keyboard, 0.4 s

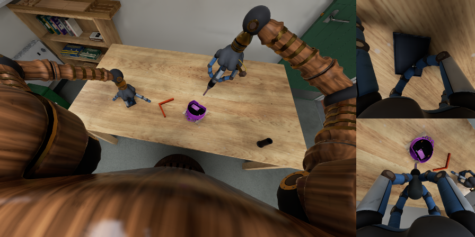R 214 507 497, -20 98 4, -87 -20 45, 30, tips 0 -25 178, 24 -1 177, 0 24 178, -25 0 178. L -378 827 545, 0 100 0, 6 0 100, 10, tips 0 15 162, 146 0 158, 0 -15 163, -146 0 158. Base. Camera 830, 0 90 43, 100 0 0

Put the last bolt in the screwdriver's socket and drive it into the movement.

R> x15 L> x8 thumb 0 -5 0 middle 0 6 0
